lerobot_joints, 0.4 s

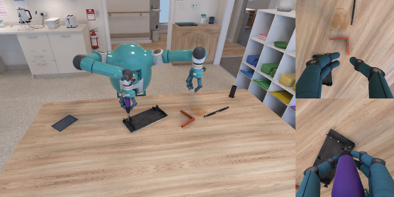R joints 129 47 -92 95 107 -80 -168, 500 -41 902, -1 -2 -100, -50 -86 2, 24, tips 0 -20 144, 12 22 145, -12 21 145. L joints 106 85 -54 87 -80 110 54, 520 379 1023, 0 0 -100, 91 41 0, 24, tips 0 21 145, 12 -20 147, -12 -20 147. Torso joints 385. Base. Camera 1442 -44 1586, -83 12 -55, 14 99 0
{"right_j1.pos": 128.8, "right_j2.pos": 47.2, "right_j3.pos": -91.8, "right_j4.pos": 94.9, "right_j5.pos": 107.0, "right_j6.pos": -80.5, "right_j7.pos": -167.5, "right_grip.pos": 19, "right_thumb_x.pos": 0.0, "right_thumb_y.pos": -19.7, "right_thumb_z.pos": 143.5, "right_index_x.pos": 11.5, "right_index_y.pos": 22.4, "right_index_z.pos": 145.3, "right_middle_x.pos": -11.5, "right_middle_y.pos": 20.6, "right_middle_z.pos": 145.2, "left_j1.pos": 106.1, "left_j2.pos": 85.1, "left_j3.pos": -54.0, "left_j4.pos": 87.3, "left_j5.pos": -80.2, "left_j6.pos": 110.0, "left_j7.pos": 54.4, "left_grip.pos": 19, "left_thumb_x.pos": 0.0, "left_thumb_y.pos": 20.9, "left_thumb_z.pos": 145.3, "left_index_x.pos": 11.5, "left_index_y.pos": -20.0, "left_index_z.pos": 146.5, "left_middle_x.pos": -11.5, "left_middle_y.pos": -19.8, "left_middle_z.pos": 146.7, "t1.pos": 384.7, "forward.pos": 0.0, "left.pos": 0.0, "turn_left.pos": 0.0}

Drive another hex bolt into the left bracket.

{"right_j1.pos": 119.0, "right_j2.pos": 45.2, "right_j3.pos": -74.5, "right_j4.pos": 94.7, "right_j5.pos": 98.1, "right_j6.pos": -93.1, "right_j7.pos": -165.6, "right_grip.pos": 7, "right_thumb_x.pos": 0.0, "right_thumb_y.pos": 7.1, "right_thumb_z.pos": 130.5, "right_index_x.pos": 11.5, "right_index_y.pos": -1.0, "right_index_z.pos": 136.7, "right_middle_x.pos": -11.5, "right_middle_y.pos": -0.8, "right_middle_z.pos": 137.2, "left_j1.pos": 107.9, "left_j2.pos": 85.4, "left_j3.pos": -53.4, "left_j4.pos": 86.8, "left_j5.pos": -80.1, "left_j6.pos": 111.5, "left_j7.pos": 54.2, "left_grip.pos": 19, "left_thumb_x.pos": 0.0, "left_thumb_y.pos": 21.6, "left_thumb_z.pos": 145.4, "left_index_x.pos": 11.5, "left_index_y.pos": -20.1, "left_index_z.pos": 146.5, "left_middle_x.pos": -11.5, "left_middle_y.pos": -20.6, "left_middle_z.pos": 146.8, "t1.pos": 374.9, "forward.pos": 0.0, "left.pos": -0.1, "turn_left.pos": 0.0}
